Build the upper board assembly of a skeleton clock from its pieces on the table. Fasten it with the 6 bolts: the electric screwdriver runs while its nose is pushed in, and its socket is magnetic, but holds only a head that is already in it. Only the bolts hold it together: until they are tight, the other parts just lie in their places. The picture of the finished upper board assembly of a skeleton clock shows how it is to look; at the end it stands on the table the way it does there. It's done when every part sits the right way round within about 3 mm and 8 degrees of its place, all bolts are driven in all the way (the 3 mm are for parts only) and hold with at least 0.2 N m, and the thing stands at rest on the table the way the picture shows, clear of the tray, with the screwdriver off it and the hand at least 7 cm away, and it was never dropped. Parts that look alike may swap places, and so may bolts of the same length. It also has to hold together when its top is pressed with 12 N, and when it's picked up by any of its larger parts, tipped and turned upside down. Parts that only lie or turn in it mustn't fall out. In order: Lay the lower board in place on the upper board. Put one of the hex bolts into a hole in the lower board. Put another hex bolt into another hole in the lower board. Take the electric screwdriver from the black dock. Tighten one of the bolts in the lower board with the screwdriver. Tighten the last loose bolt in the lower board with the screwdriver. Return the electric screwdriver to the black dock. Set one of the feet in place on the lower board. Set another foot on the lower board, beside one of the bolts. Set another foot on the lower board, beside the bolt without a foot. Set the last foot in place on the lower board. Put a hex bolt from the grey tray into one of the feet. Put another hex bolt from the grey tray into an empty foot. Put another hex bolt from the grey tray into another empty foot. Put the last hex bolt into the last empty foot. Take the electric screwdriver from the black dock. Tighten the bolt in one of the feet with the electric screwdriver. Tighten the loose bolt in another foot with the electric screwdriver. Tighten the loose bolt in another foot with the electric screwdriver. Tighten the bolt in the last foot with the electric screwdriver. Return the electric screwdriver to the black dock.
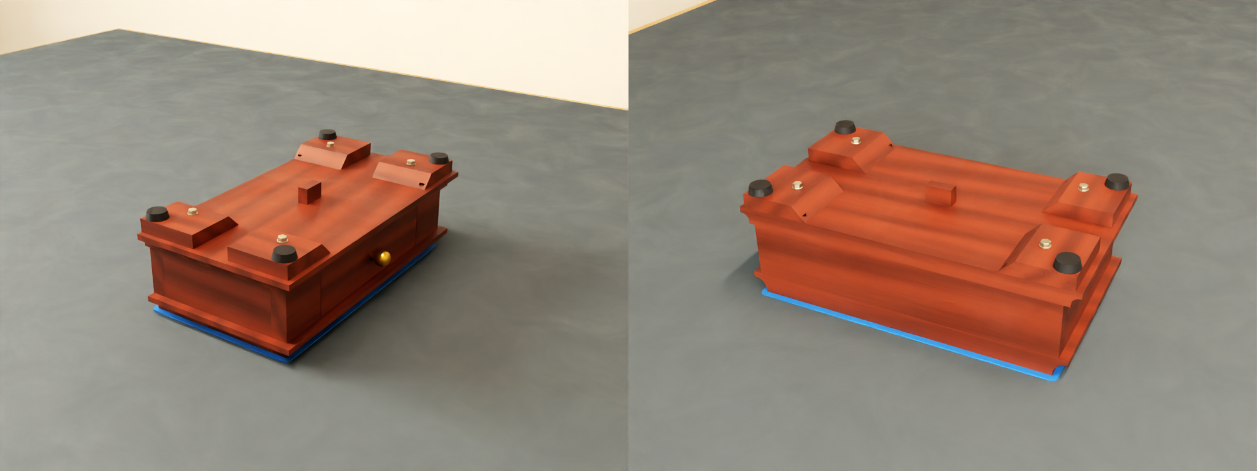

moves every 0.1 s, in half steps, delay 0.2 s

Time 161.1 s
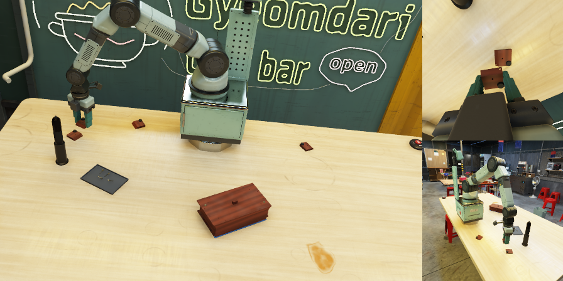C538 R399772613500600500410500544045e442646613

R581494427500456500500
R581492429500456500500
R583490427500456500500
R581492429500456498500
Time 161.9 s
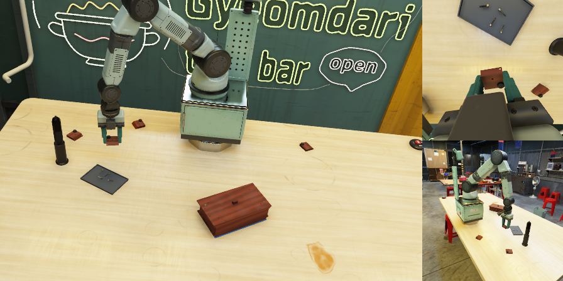C538 R433769585500600501402501481045e457634597

R579490431500456500500
R581490431500456498500
R579490431500456498500
R581490427500456500500
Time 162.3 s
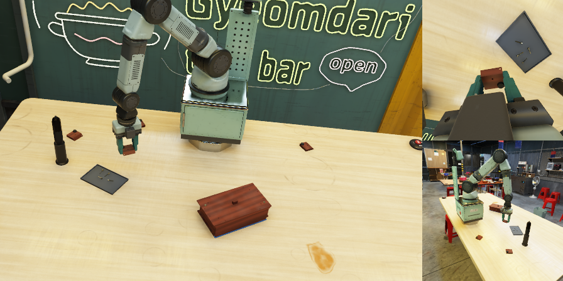C538 R450767570500600500413500451045e467631587

R583490427500458500500
R583492429500456500500
R581492431498456500500
R579490429498456500500e562498463
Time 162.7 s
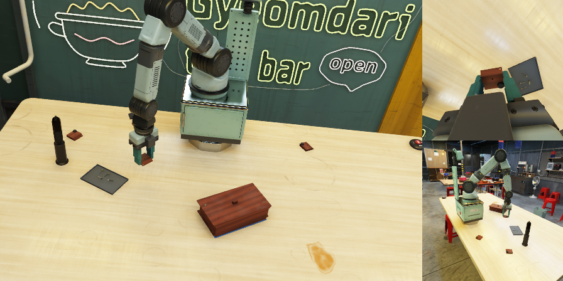C538 R467765556500600501432501427045e479629578

R579488429500458500500
R583490427500456500500
R583492427500456500500
R581494431500458498500
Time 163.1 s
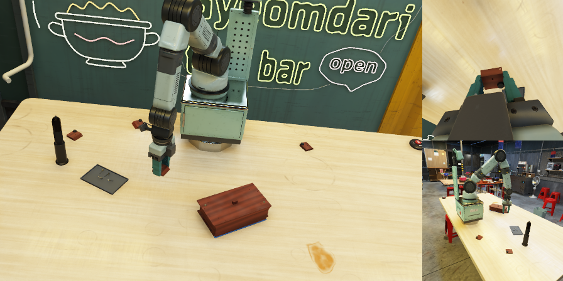C538 R484763541500600501458500409045e492628570

R581492429500456498500
R579494429500456500500
R579494429500456500500
R581492427498456500500
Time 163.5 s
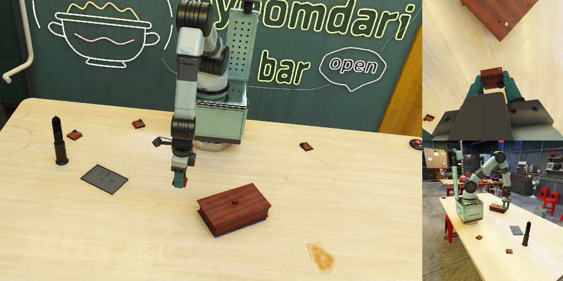C538 R501762527500600501489501401045e502630565

R577488429498458500500
R576492433500458500500
R570496440500462500500
R559504449498468500500
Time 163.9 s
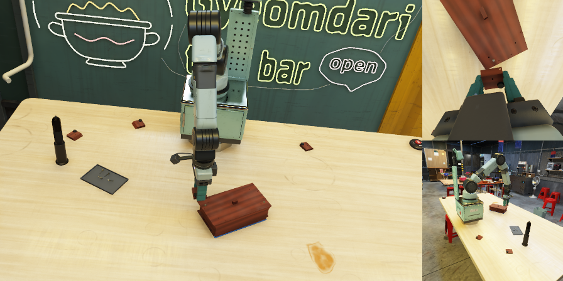C538 R518760512500600501521501402045e509634559

R548510458498474500500
R533518469500482500500
R526526476500486500500
R516534483500492500500
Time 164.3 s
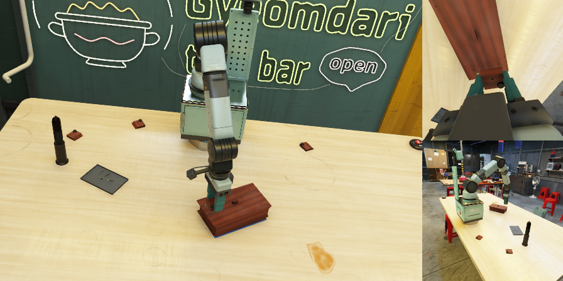C538 R529761502500600500541500409045e514640554

R509538491
R502534498500498500500
R500524500
R500512500
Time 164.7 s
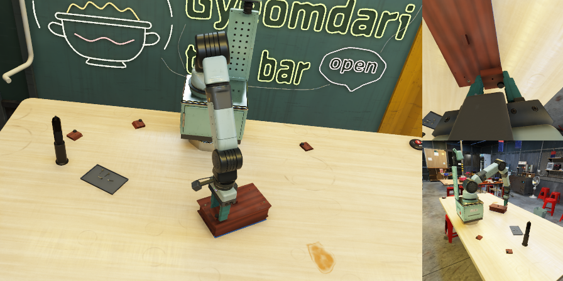C538 R532768499499600501546501411045e516646550

R500504500
hold
hold
hold
hold
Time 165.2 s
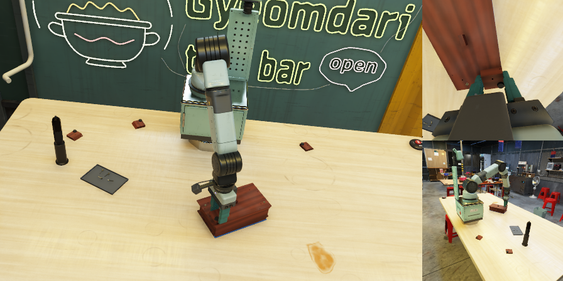C538 R532770499499600501547501412045e516648548

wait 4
R500502500
R498506498
R498510498
R498510500
R500508500
R500506500
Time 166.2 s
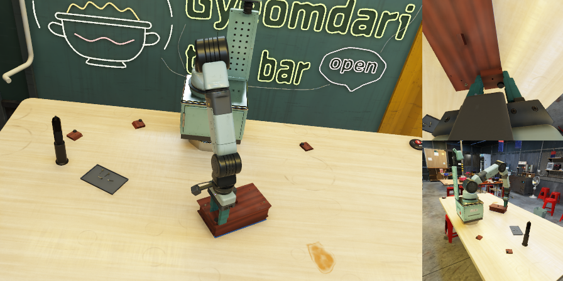C538 R532772499499600501547501412045e516649548

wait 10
R500502500500500500515
R500502500500500500509
hold
hold
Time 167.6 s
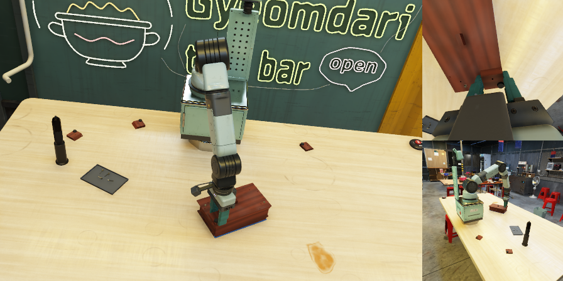C538 R532772499499600500547501412045e516650547

hold
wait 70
R500498500
R500484500
R498466504500500500510
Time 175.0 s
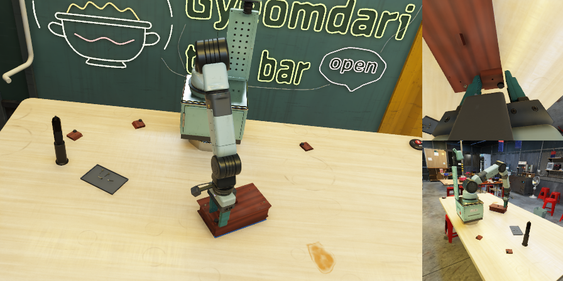C538 R532773499499600500547501412054e516650547

R480450516500504500500
R461444535500508500500
R437458550500514500500
R422478561500516500500
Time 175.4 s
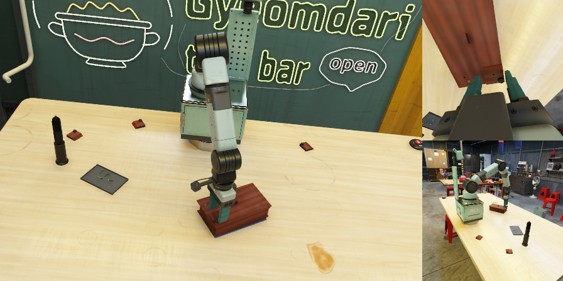C538 R531767500499600500546500411056e515645550

R413494568500518500500
R413498570500518500500
R417502571502518498500
R419506569502518498500
